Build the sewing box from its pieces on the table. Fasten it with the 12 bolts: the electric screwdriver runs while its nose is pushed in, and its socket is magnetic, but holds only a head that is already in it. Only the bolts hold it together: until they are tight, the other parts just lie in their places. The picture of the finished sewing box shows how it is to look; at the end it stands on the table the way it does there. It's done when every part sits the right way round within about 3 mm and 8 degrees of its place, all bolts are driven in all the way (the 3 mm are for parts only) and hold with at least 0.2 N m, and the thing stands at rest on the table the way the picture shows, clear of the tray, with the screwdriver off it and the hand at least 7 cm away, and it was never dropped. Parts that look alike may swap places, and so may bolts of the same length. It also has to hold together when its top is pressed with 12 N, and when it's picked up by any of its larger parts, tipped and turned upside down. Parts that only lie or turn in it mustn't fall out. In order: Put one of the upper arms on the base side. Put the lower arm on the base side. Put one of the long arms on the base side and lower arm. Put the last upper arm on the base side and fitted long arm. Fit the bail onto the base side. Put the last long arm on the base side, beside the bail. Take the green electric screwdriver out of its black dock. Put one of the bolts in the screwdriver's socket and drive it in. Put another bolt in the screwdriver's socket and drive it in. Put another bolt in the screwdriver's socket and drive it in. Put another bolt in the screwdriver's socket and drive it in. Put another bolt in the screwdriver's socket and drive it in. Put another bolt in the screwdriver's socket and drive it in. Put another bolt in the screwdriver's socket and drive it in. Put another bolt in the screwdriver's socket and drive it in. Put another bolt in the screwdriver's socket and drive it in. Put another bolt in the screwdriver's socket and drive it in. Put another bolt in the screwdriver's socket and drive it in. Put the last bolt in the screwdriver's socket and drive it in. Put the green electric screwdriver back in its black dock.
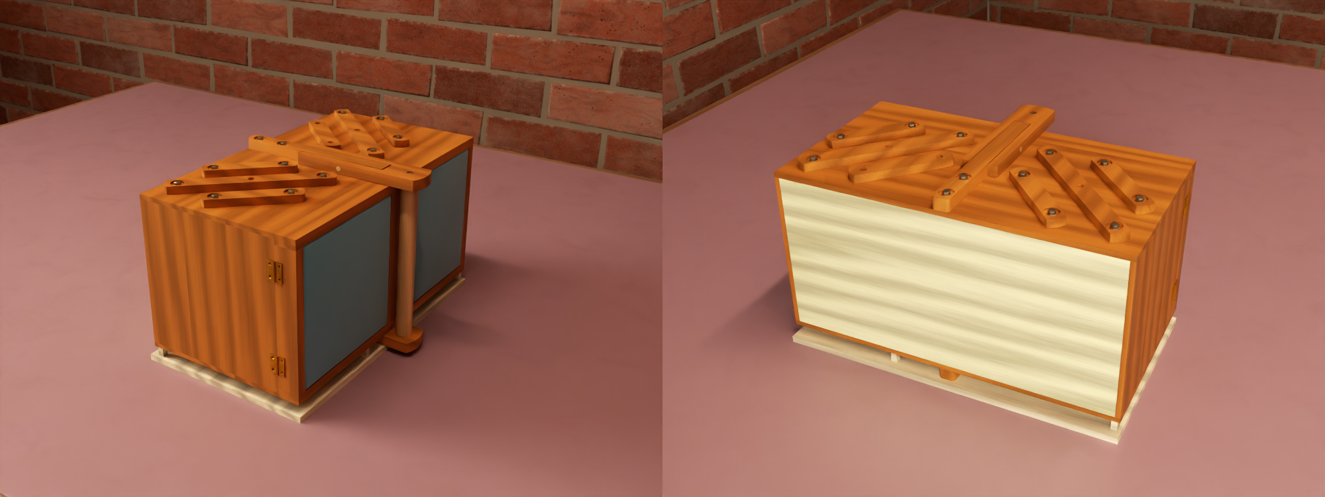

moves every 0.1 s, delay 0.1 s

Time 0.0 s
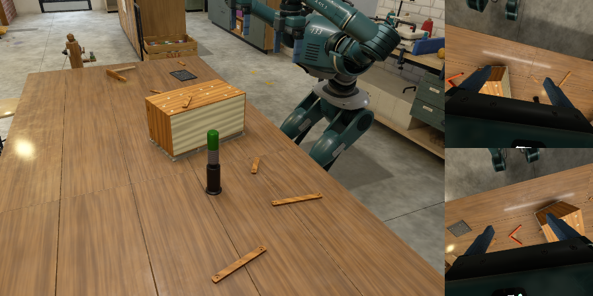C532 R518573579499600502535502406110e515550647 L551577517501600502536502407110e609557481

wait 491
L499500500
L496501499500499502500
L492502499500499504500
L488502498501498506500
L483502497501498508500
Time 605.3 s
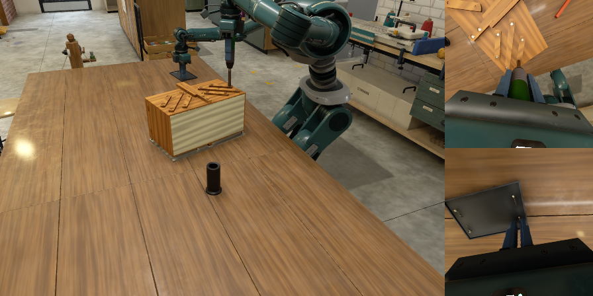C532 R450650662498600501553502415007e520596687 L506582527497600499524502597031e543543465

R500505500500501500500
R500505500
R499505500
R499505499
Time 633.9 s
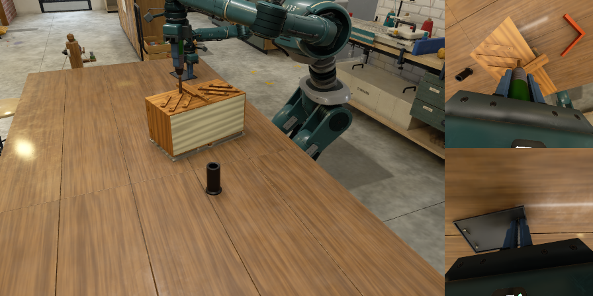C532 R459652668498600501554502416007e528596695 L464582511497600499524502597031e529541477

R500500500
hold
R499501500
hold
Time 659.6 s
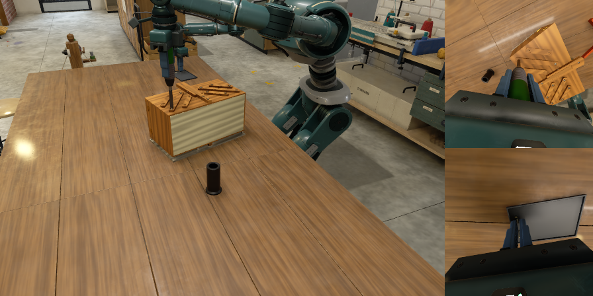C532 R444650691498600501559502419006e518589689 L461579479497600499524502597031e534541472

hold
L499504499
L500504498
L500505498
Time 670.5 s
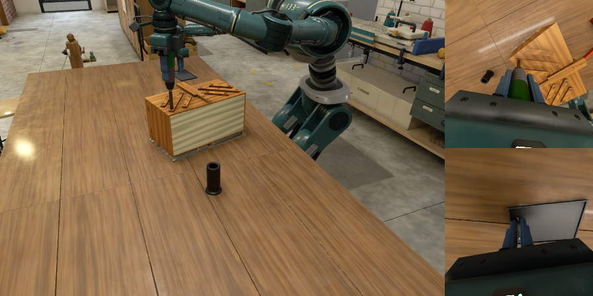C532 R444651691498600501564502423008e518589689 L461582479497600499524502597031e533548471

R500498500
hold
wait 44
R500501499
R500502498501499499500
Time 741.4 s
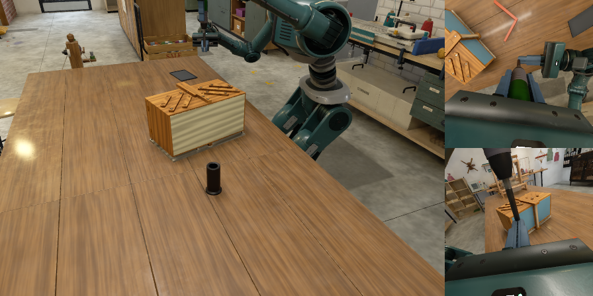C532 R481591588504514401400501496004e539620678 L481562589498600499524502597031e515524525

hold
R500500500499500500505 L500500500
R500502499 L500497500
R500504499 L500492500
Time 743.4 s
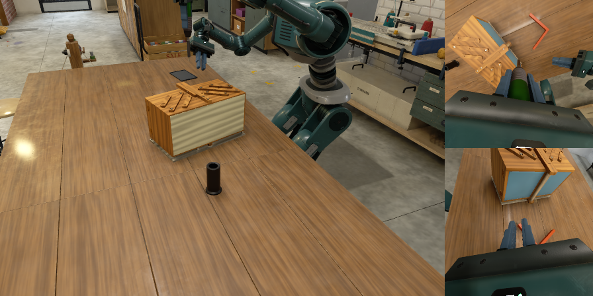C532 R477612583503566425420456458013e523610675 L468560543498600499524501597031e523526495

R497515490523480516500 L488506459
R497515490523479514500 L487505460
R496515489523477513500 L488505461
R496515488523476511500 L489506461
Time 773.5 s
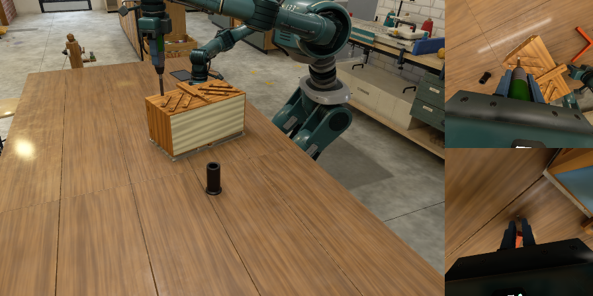C532 R478650566500600502491502400013e503595639 L452573488498600499524502597031e525538483

R500505499
R501506500
R501506500
R500506500
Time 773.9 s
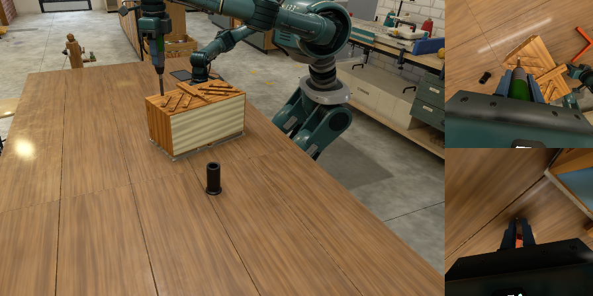C532 R479653566500600502491502400013e503596639 L452573488498600499524502597031e525538483

R500505500
R500500500
hold
hold
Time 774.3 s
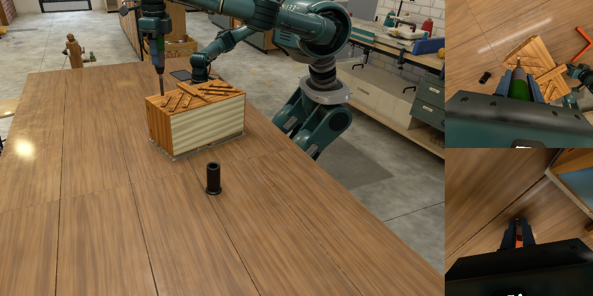C532 R478653566500600502491502400013e504596638 L452573488498600499524502597031e525538483

hold
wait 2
R500500501500500500487
hold
hold
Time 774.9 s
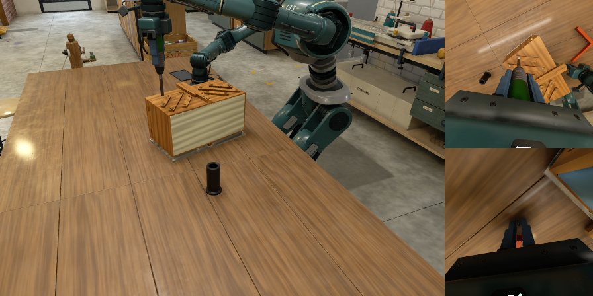C532 R478653566500600502491502400008e504596639 L452573488498600499524502597031e525538483

hold
hold
hold
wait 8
R501497500 L501498503
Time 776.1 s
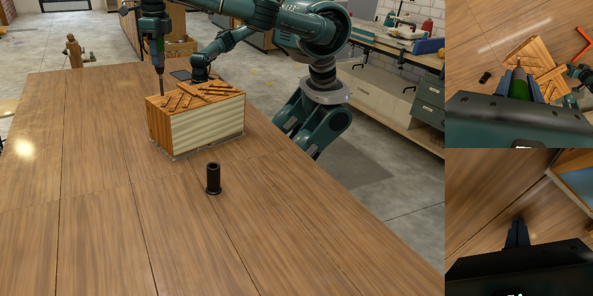C532 R478653566500600502491502400002e504596639 L452573488498600499524502597031e525538483

R501492500 L502498508
R500482500 L505496518
R500474501 L508494527
R500472504499502500500 L511491536
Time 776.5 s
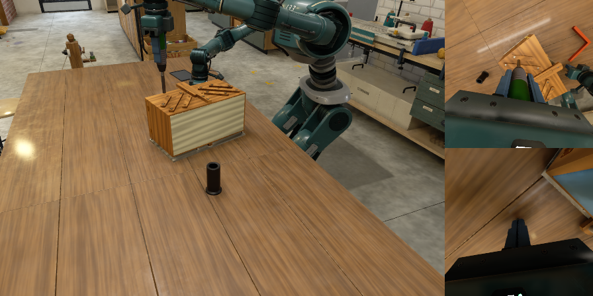C532 R479648566500600502491502400002e503595639 L454572493498600499524502597031e526538482

R501476507498503500500 L513490543
R501478508493507499500 L514490547
R501478509487513498500 L515491547
R502477510482518496500 L515491547
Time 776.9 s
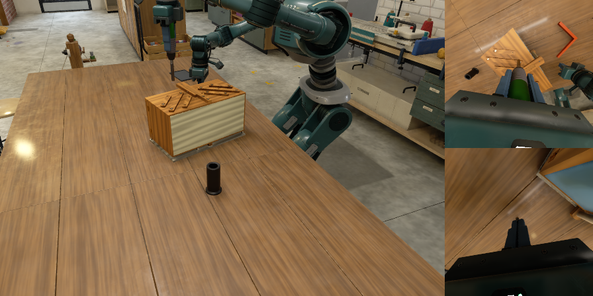C532 R479637569500600494483494402002e501591644 L459568512497600498524502597031e526535483

R502476511478522495500e514516540 L514491546
R503477510476523492500 L513491545
R503477509476523490500 L513491545
R503477508477522488500 L514490546
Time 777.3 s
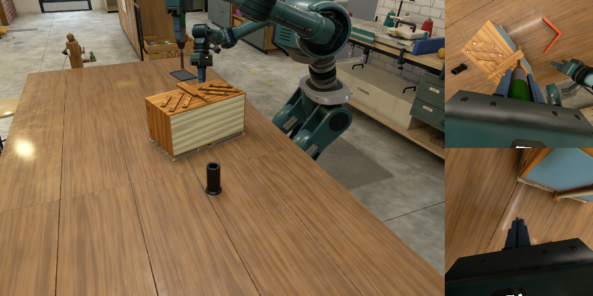C532 R479624573502590457447465423002e509599665 L466564535498600499524502597031e522532491

R503478508476521487500 L514490546e493488522
R502478507476519485500 L514491546
R502477508476517483500 L514491546
R502476509476516481500 L514492547
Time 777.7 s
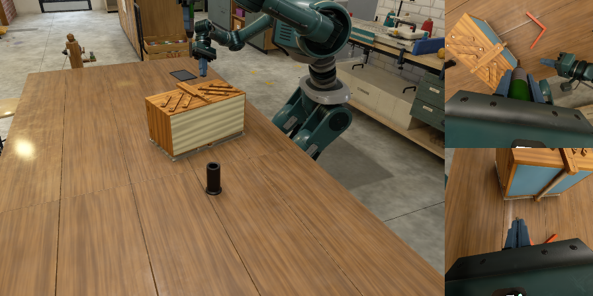C532 R480615576503572431422458453002e517604674 L471561553497600499524502597031e520528498

R502475509476515480500e527517514 L513492547
R502474510477512479500 L513492547
R501473512477510478500 L513491547
R501472513478508478500 L512492542
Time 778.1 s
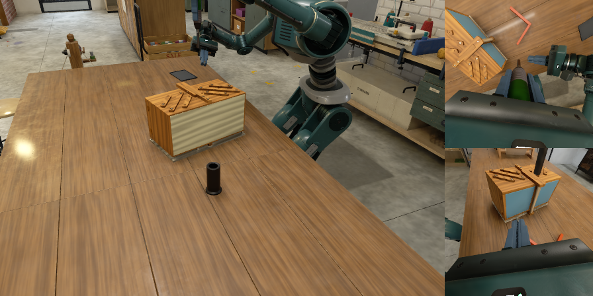C532 R480603581504542409405475484002e528611681 L477558573498600499524502597031e517524512

R502473514480506480500 L511493535
R502478512485504485500 L508495525
R501486508491502491500 L505497516
R501493504495501496500 L502499507
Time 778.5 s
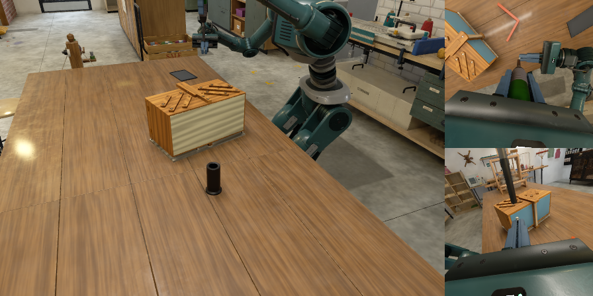C532 R481592587504516401400498496002e536615683 L481555587497600499524502597031e517522525

R500497501
L500499500
hold
hold
hold
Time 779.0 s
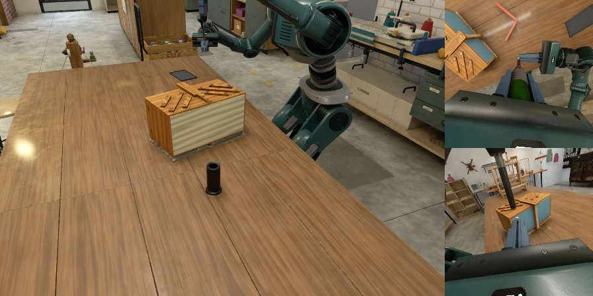C532 R480591588503513401400500497002e537615683 L481555588498600499524502597031e517522526

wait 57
L500500500
L500503500
L499506500
L499509500
L500512500
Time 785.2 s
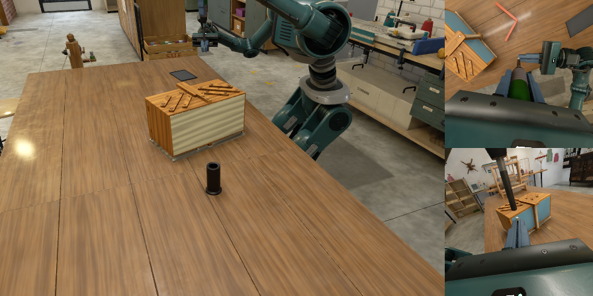C532 R481591588503513401400500497002e537615683 L481557588498600499524502597031e516523526

L500510500
L500506500
L500504500
L500505500
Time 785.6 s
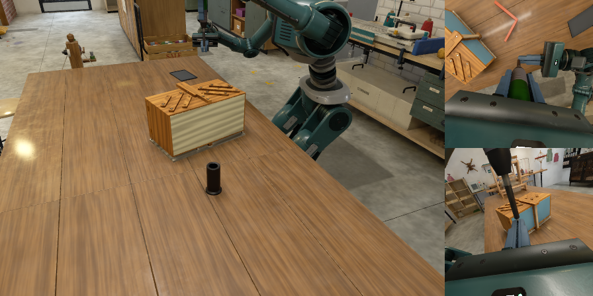C532 R480592588503513401400501497002e537615683 L481561588498600499524502597031e515524525

L500506500
L501506500
L500505500
L500505500
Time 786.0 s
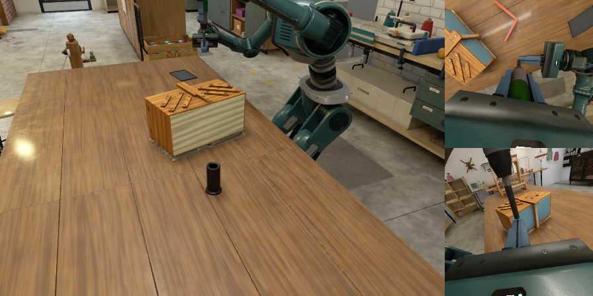C532 R481592588503514401400501497001e537615684 L481562588497600499524502597031e515525524

hold
hold
L500504500
hold
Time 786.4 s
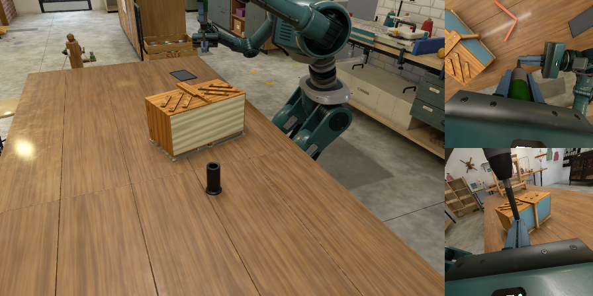C532 R480592588503514401400500497002e537615684 L481563588498600499524502597031e515525524

L501501500
L501498500
hold
hold
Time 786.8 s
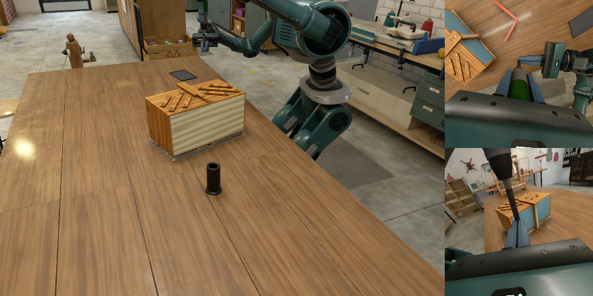C532 R481592588503514401400500497001e537615684 L481562588497600499524502597031e515525524

L500501500
hold
hold
hold
hold
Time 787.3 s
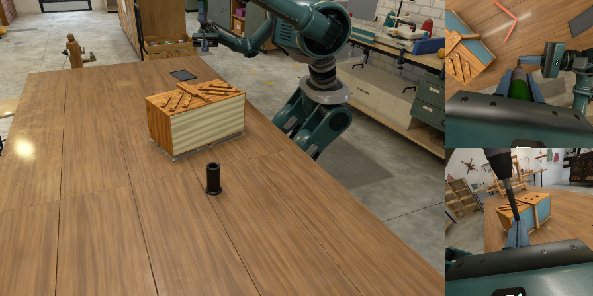C532 R480591588503513401400500497001e537615683 L481562588497600499524502597031e515525524

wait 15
R500499500500500500514
R500499500500500500507
hold
hold
hold
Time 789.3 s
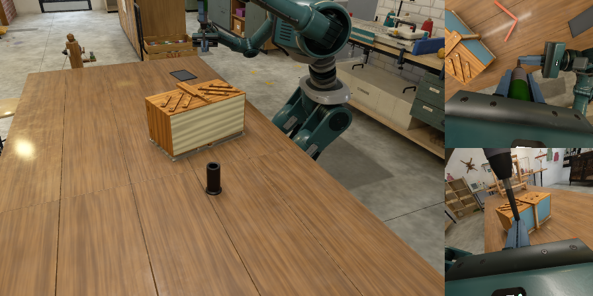C532 R481592588503514401400501497001e537615684 L481562588497600499524502597031e515525524

hold
hold
hold
R501500500499500500506 L500499500
R501501500 L500495500
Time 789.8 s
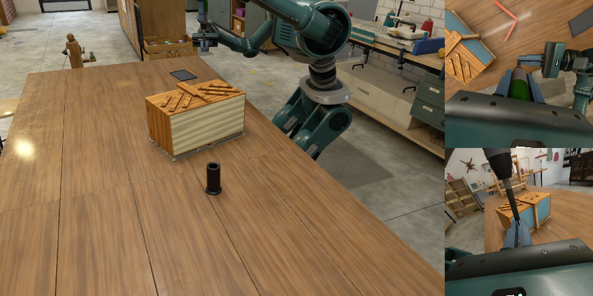C532 R481592588503514401400500497005e537615684 L481562588497600499524502597031e515525524

R501503500 L500488500
R500505499 L500478500
R500505500 L498475495
R501505502 L494485481
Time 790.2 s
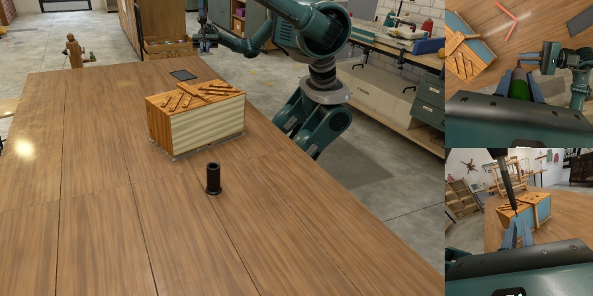C532 R481593587503513401400500497011e538616683 L481556588498600499524502597031e516523526

R501504504 L490497466e506493475
R500501506 L487505457
R500499511 L486507454e505501466
R500499518 L485509455
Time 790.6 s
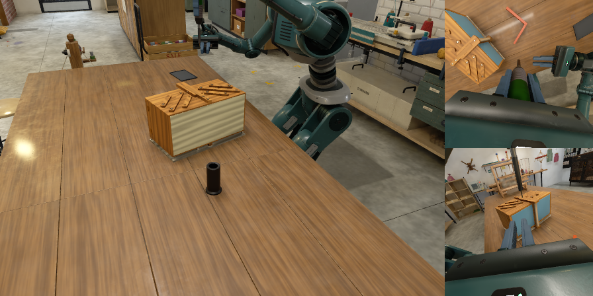C532 R481594590503513401400500497011e539616684 L476555573497600499524501597031e518521517

R500498524 L485508455
R500493528 L485508453
R500489530 L485507452
R500486531 L485507453
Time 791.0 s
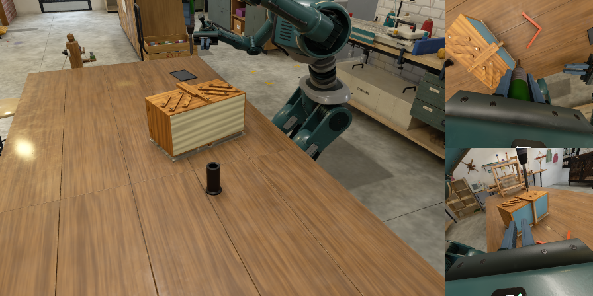C532 R481592601503513401400500497011e543614689 L470559552498600499524501597031e520524503

R500483531 L485508454
R500481531 L485509454
R500481530 L484509454
R500483530 L484508454
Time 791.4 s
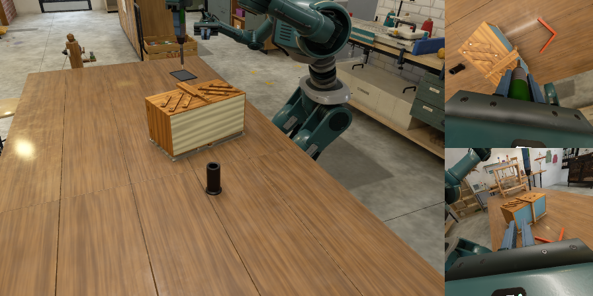C532 R481584615503513401400500497011e545609696 L463563532498600499524501597031e523529492

R499484530 L485507454
R499485528e501492507 L486506456
R499486524 L487508461
R500488520 L490512468
